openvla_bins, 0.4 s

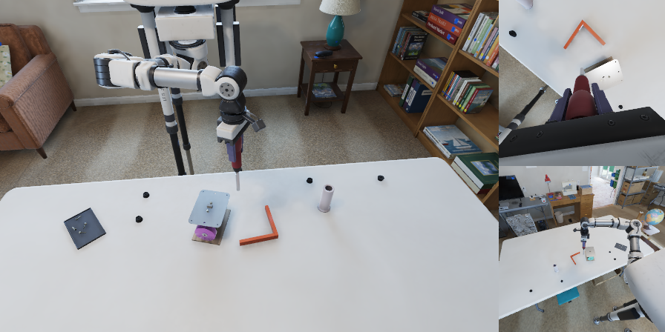R -40 -39 852, 2 73 69, -41 63 -66, 37. Base. Camera 851, -1 -73 -69

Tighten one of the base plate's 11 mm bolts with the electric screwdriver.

70 143 124 128 128 128 1 128 128 128
